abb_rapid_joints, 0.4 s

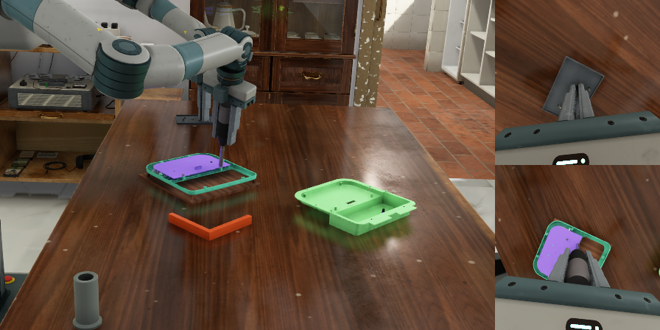R joints 62 39 -70 97 -98 82 -1, 600 -158 125, -6 30 -95, 80 -56 -22, 35. L joints 60 60 -86 99 -109 71 84, 541 403 15, 0 -1 -100, 67 -75 0, 7. Torso joints 760. Base. Camera 567 -1876 654, 5 94 -33, 100 -4 4
T_ROB_R: MoveAbsJ [61.8,39.4,-69.5,97.3,-98.1,81.9,-1.1], vmax, fine, tool0;
T_ROB_R: g_MoveTo 35.3;
T_ROB_L: MoveAbsJ [60.0,59.8,-86.0,99.2,-109.0,70.8,83.9], vmax, fine, tool0;
T_ROB_L: g_MoveTo 6.5;
Set_torso [760.3];
Set_base [0.0,0.0,0.0];

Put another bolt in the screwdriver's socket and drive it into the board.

T_ROB_R: MoveAbsJ [58.0,42.8,-65.5,94.0,-90.8,77.0,-10.3], vmax, fine, tool0;
T_ROB_R: g_MoveTo 25.5;
T_ROB_L: MoveAbsJ [60.0,59.5,-86.0,98.8,-108.9,70.8,83.7], vmax, fine, tool0;
T_ROB_L: g_MoveTo 5.1;
